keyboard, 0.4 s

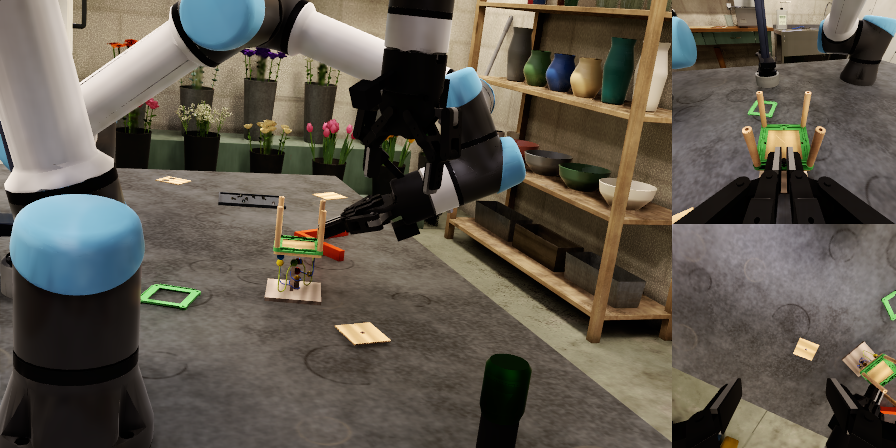R 98 189 955, 0 100 0, -72 0 69, 85. L 31 324 1187, -90 44 -3, -3 0 100, 5. Camera 439, 3 26 97, 100 -10 0

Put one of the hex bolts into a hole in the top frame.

L> a6 f5 k1 x5
